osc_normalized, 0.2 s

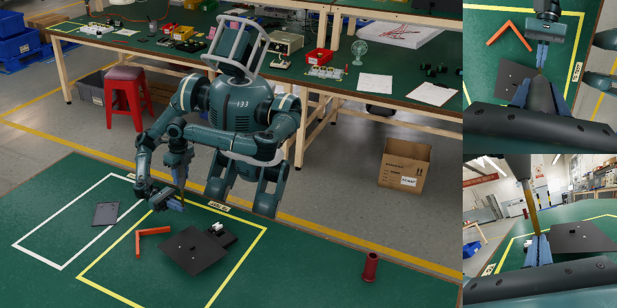R 450 -26 100, 10 100 0, 100 -10 0, 2. L 451 -17 244, -1 -1 -100, -98 17 1, 37. Base. Camera 1550 816 1202, -74 -42 -53, -49 87 -1

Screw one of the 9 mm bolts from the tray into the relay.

[0.001, 0.000, -0.005, -0.006, 0.003, 0.000, 0.70, 0.000, 0.000, 0.000, 0.000, 0.000, 0.000, 1.00, 0.000, 0.000, 0.000]
